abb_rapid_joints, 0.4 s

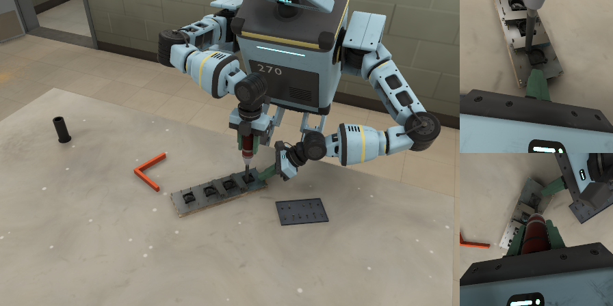R joints 127 9 -97 90 -82 85 -102, 484 18 171, 1 -1 -100, -2 100 -1, 37. L joints 86 49 -88 119 -125 33 7, 443 57 30, 27 -70 -66, -93 -36 0, 0. Torso joints 388. Base. Camera 1352 357 921, -70 -32 -64, -42 91 0
T_ROB_R: MoveAbsJ [126.7,9.3,-97.0,89.6,-81.8,84.7,-101.6], vmax, fine, tool0;
T_ROB_R: g_MoveTo 36.8;
T_ROB_L: MoveAbsJ [85.5,48.5,-87.9,119.1,-125.2,32.7,6.6], vmax, fine, tool0;
T_ROB_L: g_MoveTo 0.0;
Set_torso [388.5];
Set_base [0.0,0.0,0.0];

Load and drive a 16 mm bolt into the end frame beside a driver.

T_ROB_R: MoveAbsJ [126.5,9.3,-97.2,89.6,-82.0,84.4,-101.7], vmax, fine, tool0;
T_ROB_R: g_MoveTo 26.7;
T_ROB_L: MoveAbsJ [85.4,48.4,-88.0,118.8,-125.2,32.8,6.5], vmax, fine, tool0;
